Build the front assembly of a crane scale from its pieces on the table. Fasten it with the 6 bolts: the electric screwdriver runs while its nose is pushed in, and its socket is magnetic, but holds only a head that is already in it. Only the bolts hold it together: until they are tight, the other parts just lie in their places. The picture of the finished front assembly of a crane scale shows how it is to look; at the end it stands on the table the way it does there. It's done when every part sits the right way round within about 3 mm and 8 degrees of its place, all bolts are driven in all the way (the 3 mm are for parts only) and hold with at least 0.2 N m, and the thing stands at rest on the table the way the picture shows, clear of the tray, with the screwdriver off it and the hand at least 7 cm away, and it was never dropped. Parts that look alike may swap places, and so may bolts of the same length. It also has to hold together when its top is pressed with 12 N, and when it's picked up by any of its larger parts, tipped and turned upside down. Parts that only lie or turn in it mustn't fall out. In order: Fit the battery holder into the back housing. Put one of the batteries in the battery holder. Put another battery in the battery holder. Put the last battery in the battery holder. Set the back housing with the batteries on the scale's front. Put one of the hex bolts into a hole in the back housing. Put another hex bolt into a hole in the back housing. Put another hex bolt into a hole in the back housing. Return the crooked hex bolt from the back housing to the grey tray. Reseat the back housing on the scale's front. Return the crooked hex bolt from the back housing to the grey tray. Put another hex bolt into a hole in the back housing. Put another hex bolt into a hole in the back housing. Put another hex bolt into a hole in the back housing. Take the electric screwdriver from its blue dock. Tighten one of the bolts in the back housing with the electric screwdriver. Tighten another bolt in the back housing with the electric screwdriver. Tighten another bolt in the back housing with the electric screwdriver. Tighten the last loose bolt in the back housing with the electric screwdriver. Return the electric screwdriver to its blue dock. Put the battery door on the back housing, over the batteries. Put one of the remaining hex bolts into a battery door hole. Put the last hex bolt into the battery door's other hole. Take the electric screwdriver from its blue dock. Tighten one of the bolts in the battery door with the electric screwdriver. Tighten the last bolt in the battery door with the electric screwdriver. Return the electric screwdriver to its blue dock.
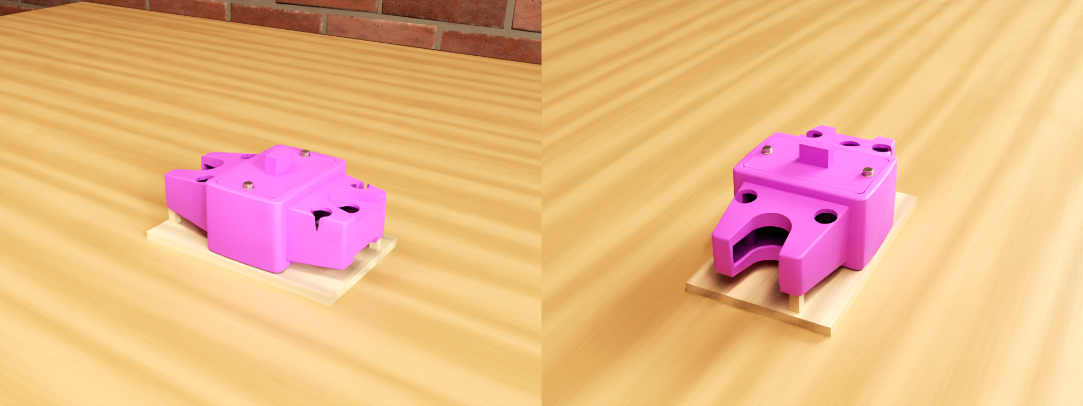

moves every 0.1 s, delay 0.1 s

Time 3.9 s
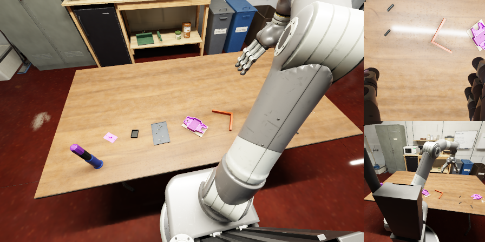C556 R587607404500600500402500481152t500408676i530590678m500590678r470590678e554534310

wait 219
Ri500504499r500504499
Ri500514494r500514494
Ri500524486r500524486
Ri500521487r500521487
Ri500516489r500516489
Ri500513490r500513490
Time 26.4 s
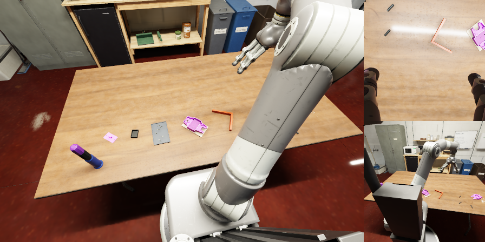C556 R587607404500600500402500481152t500407676i530614665m500590678r470614665e554534310

hold
hold
hold
hold
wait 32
R495500499t500507500m500493500
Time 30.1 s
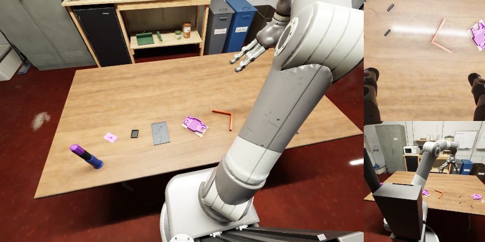C556 R587607404500600500402500481152t500407676i530624657m500590678r470624657e554534310

R485500496t500512500m500488500
R473499493499501500500t500511500m500489500
R461498491498501500500t500509499m500490499
R455499490498501500500t500507499m500490499
R453500489498502499500t500507500m500489500
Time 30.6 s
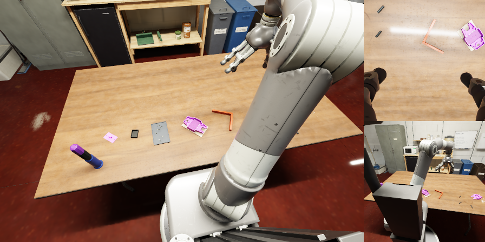C556 R571607400501600499401500483126t500423676i530624657m500572678r470624657e547530304

R453500488t500507500m500488500
R452502488498501500500t500507500m500488500
R453504488497501501500t500508500m500488500
R454506489498501501500t500508499m500488500
R454508489498502500500t500508499m500488498
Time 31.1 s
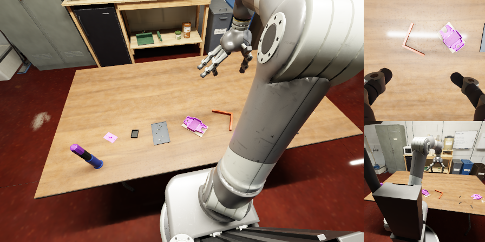C556 R544609393501600495401501486098t500433676i530624657m500554678r470624657e539527297

R454509489498502500500t500509500m500488493
R455511489498501500500t500509500m500488487
R457513488498501500500t500510500m500489485
R457515489498501501500t500510500m500496493
R457518489498501501500t500510498m500497495
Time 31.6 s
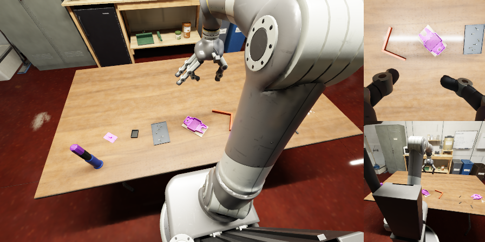C556 R520616386502600492401501489066t500446676i530624657m500535662r470624657e534526296

R458521489t500512491
R458521489499501500500t500512486m500499498
R459522488499502500500t500511487
R461525488499501501500t500506498i500498502m500497499r500498502
R463527488498501501500t500499505i500493506m500495498r500493506
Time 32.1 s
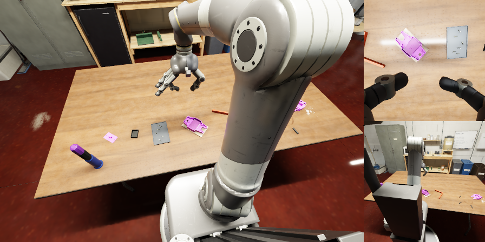C556 R499627380503599489400502491048t500463662i530624657m500534660r470624657e531527298

R463528488t500497505
R462528489499501501500t500499501i500492506r500492506
R462527489499501501500t500498498i500506495m500504501r500506495
R463527490499501500500t500502492
R462527490499501500500
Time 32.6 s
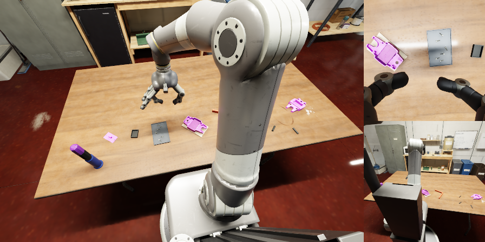C556 R476644373503599486400502493047t500462663i530623659m500532659r470623659e524531309

R461527489499501501500t500502496
R461527489499501501500t500501498
R462527489499501501500
R463527490499501501500
R463526490
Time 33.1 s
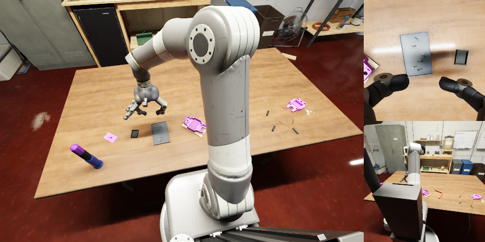C556 R454660367502598483400502496046t500464658i530624657m500534660r470624657e514539320

R463527488499501501500
R463527488
R464528489499501501500
R466526490
R471522493500501501500
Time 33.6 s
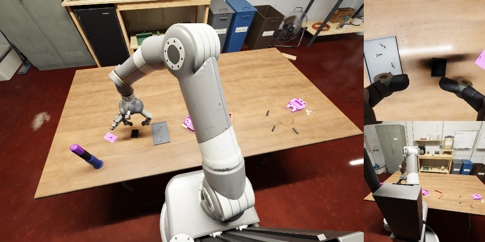C556 R436674360502598480400502497046t500464658i530624657m500534660r470624657e504547328

R478516495500501501500
R485511497
R492506498500500501500
R497502500
hold
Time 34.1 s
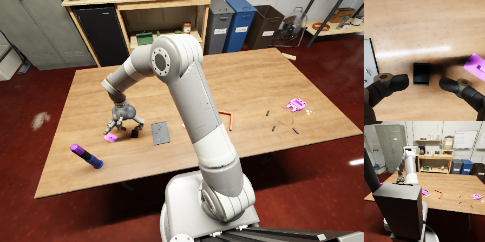C556 R426681358502598480400501498046t500464658i530624657m500534660r470624657e496554331

hold
hold
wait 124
R501502501501500500500
R502508502505500501500
R502514503508500502500
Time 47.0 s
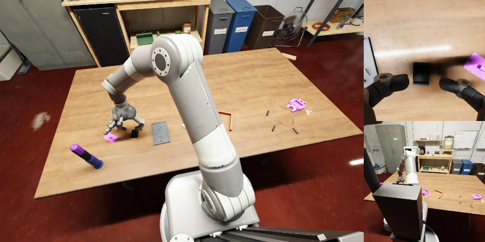C556 R426682359501598482400501498046t500464658i530624657m500534660r470624657e496554331

R503519503511500502500e498496494
R503519503511500502500
R503517502509500502500
R502514501506500501500
R501513501
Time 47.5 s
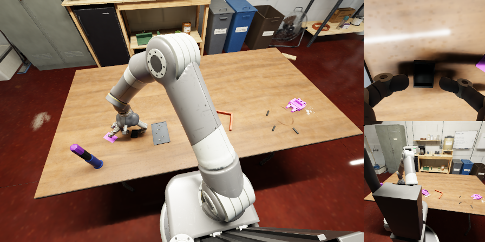C556 R428692361497600499400497498046t500464658i530624657m500534660r470624657e493553328

R501511501
R501508500
R500505500
R500502500
hold
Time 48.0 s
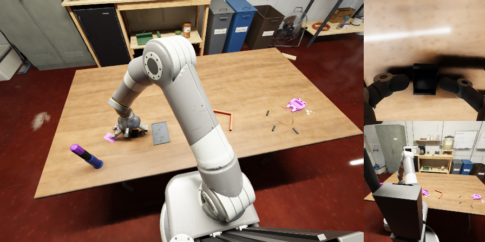C556 R428696361498600500400498498047t500464658i530624657m500534660r470624657e492555329

hold
hold
hold
hold
Rt500499501
hold
R500500500
R500499500
R499498500
Rt500500499
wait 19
Rt500505500m500495500
Rt500511500m500489500
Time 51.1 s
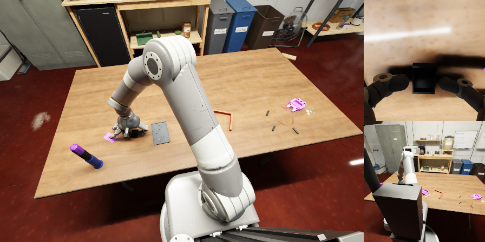C556 R428695361497600500400497498045t500464658i530624657m500533660r470624657e492554329

Rm500488500
Rt500501500m500500501
Rt500501499i500499501m500499499r500499501
Rt500502498i500494505m500497497r500494505
Rt500504499i500491507m500495498r500491507
Ri500492507r500492507
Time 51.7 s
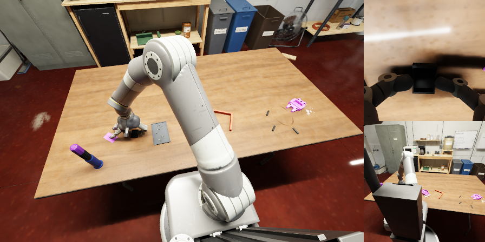C556 R428695361497600500400497498033t500470658i530621661m500527659r470621661e492554329

Rt500503499i500492506r500492506
R500501500501500500500i500492506r500492506
R500500500i500493505m500495498
Ri500493504r500496503
Ri500495503
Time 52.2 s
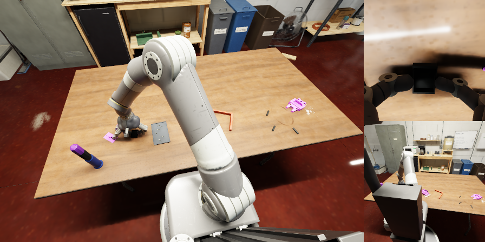C556 R427695361497600501400497498033t500471658i530612667m500527660r470610669e492554329

Ri500495503r500499500
Ri500493504r500501499
Rr500499500
Ri500493504r500496502
Ri500492505r500495503
R501495500r500494503
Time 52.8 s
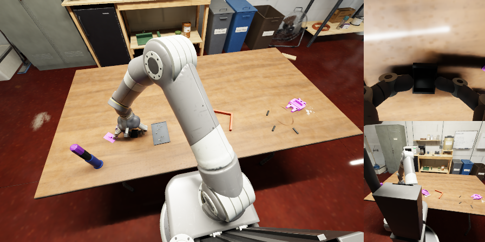C556 R427695361496600501400496498033t500471658i530609669m500527660r470608670e492554329

R501484499r500494503
R500472499r500495502
R499462499i500498501r500497502
R499460500
R500465501i500499500
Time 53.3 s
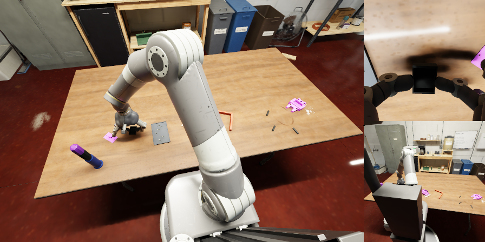C556 R427684361497600501400497498033t500471658i530602673m500527660r470601673e496548324

R500475501i500499500r500499500
R500484501
R500491501
hold
hold
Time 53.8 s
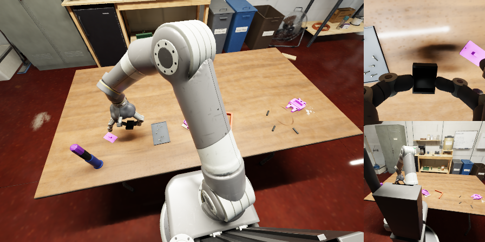C556 R428671361497600501400497498033t500471658i530600674m500527660r470599674e500543320

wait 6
B500500499
R501500501 B500500496
R504500504500501500500 B500500490
R507500507500502500500 B500500484
R509500508499502500500 B500500479
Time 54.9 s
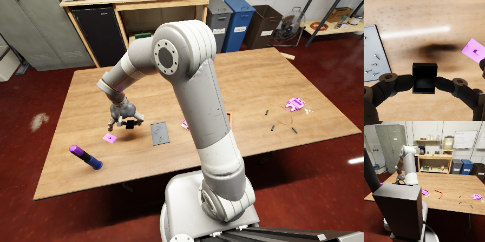C556 R429671362497600501400497499033t500471658i530600674m500527660r470600674e501543321

R509500508499502500500 B500500474
R509500509500503500500 B500500468
R510499509 B500500462
R510499508500502500500 B500500458
R509500508500503500500 B500500453
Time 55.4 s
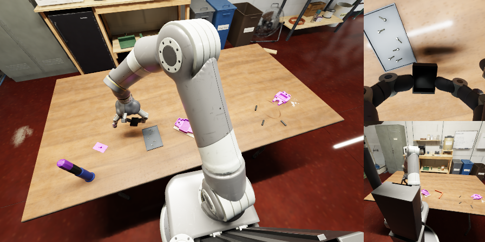C556 R434671367497600500400497503033t500471658i530600674m500527660r470600674e504543322

R508500507 B500500449
R509500507500502500500 B500500444
R509500507500502500500 B500500440
R508500507500502500500 B500500436
R507500506 B500500433
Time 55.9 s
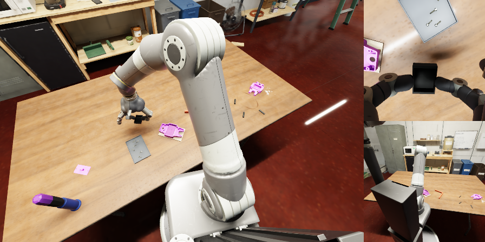C556 R438671371498600500400498507033t500471658i530600674m500527660r470600674e505543322

R507500505500502501500 B500500430
R506500504 B500500427
R506499504500501500500 B500500424
R505499504500501500500 B500500422
R505500504500502500500 B500500420
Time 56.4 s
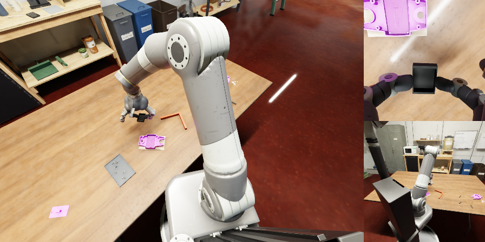C556 R442671374497600500401497510033t500471658i530600674m500527660r470600674e509542323

R505500503 B500500419
R504500502t500503499 B500500417
R503500502 B500500417
B500500417
B500500416
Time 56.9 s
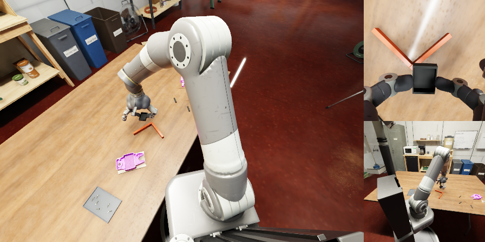C556 R444671376497600500401497512032t500471658i530600674m500527660r470600674e510542324

R501500500501501500500 B500500417
B500500418
R499499499500500500500 B500500419
R498499499 B500500420
R498500498500499500500 B500500422
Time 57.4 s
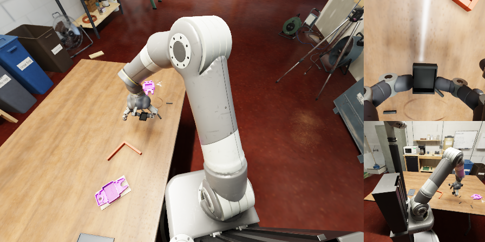C556 R444671375497600501401497513032t500471658i530600674m500527660r470600674e509542324

R497500497 B500500425
R495500496500499500500 B500500428
R495500496500499500500 B500500431
R495500496500499500500 B500500434
R495500496500498500500 B500500437
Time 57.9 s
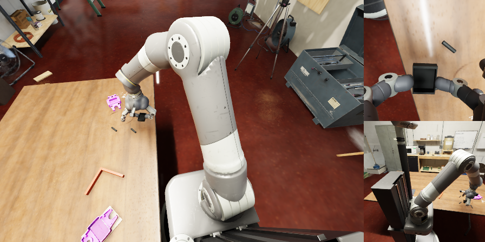C556 R442671374497600501401497511032t500471658i530600674m500527660r470600674e508542323

R494500495 B500500441
R493499494500499500500 B500500446
R493499494500498500500 B500500451
R492500494501498500500 B500500455
R492500493500498500500 B500500459
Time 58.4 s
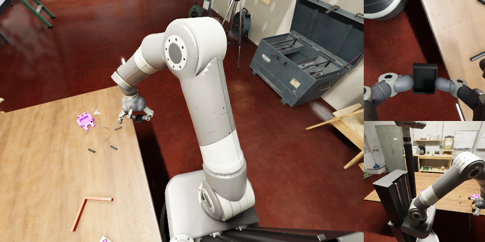C556 R438671371497600500400497507032t500471658i530600674m500527660r470600674e505543322

R492500492500498500500 B500500465
R491500492500497500500 B500500471
R491500492500497500500 B500500476
R491500492500498500500 B500500481
R491499492500498500500 B500500486
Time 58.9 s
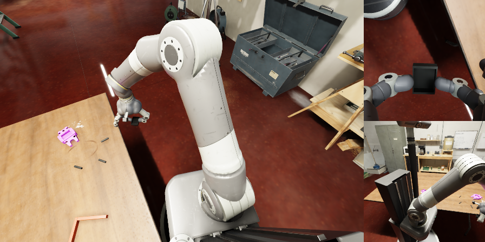C556 R433671366497600500400497503032t500471658i530600674m500527660r470600674e503543321

R491499491500497500500 B500500492
R491500491 B500500498
R490500490500498500500 B502500506
R488500488500497500500 B505500516
R486500486500496500500 B509500525
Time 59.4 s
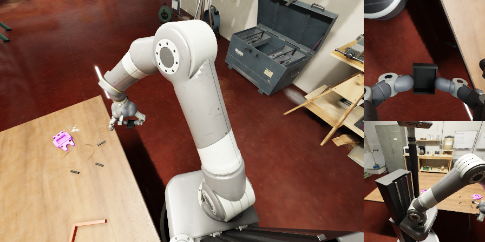C556 R428671362497600500400497499032t500471658i530600674m500527660r470600674e500543320

R486500486500496500500 B512500534
R486500486500496500500 B515500542
R487500485500496500500 B517501550
R488500485500496500500 B519501557
R489500486501497500500 B522501562
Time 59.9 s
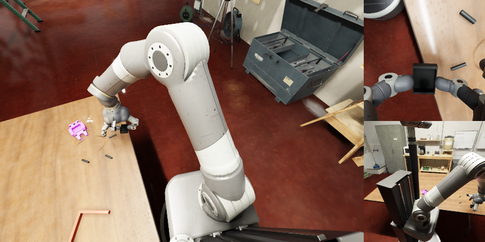C556 R420671353497600500401497490032t500471658i530600674m500527660r470600674e494544318

R491500490501497500500 B524501567
R493500491500497500500 B526502573
R493500490500498500500 B527502576
R494500492500499500500 B527502576
R497500496500499500500 B527502578
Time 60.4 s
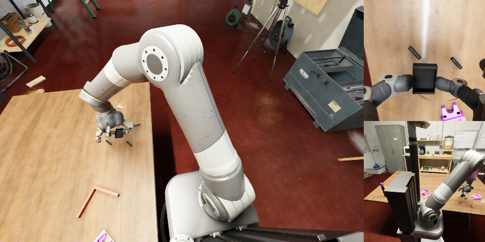C556 R415671347497600500401497485032t500471658i530600674m500527660r470600674e491544317

R498500497 B528502579
B528502578
B527502576
R502499502 B525502572
R504499504500501500500 B524502568
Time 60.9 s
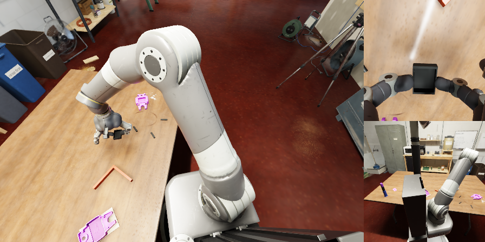C556 R415671346497600500401497485032t500471658i530600674m500527659r470600674e491544317

R505500507500502500500 B522502562
R507500509500502501500 B520502555
R508499510500502501500 B518501549
R509499511500503500500 B515501541
R510500513500503500500 B512501534
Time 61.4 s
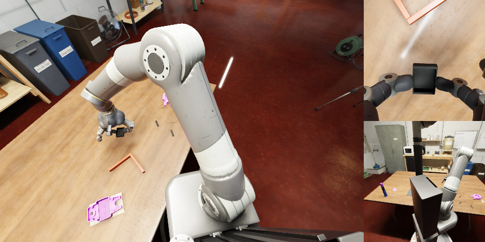C556 R418671351497600500401497488032t500471658i530600674m500527659r470600674e494544318

R511500512500503500500 B509501526
R512500513500504500500 B506501517
R513500515500504500500 B502501507
R513500515500503500500
R511499511500503500500
